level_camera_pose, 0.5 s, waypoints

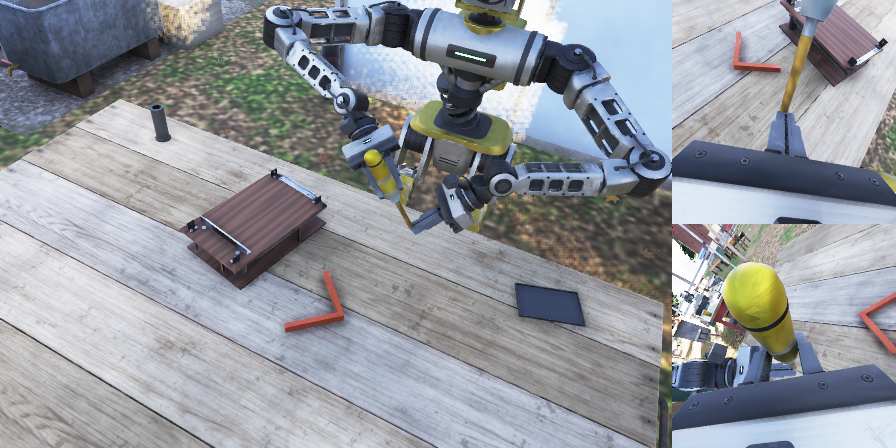R 149 661 787, 41 48 -78, -86 49 -14, 33. L 226 777 796, -73 68 -5, -7 0 100, 2. Base. Camera 921, 4 70 71, 100 -6 0
R537665447541548422414549486033 L557694449427568495493500600002 B500500500

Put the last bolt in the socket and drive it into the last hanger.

R538666447541549423414549486024 L557694449426567495494500600000
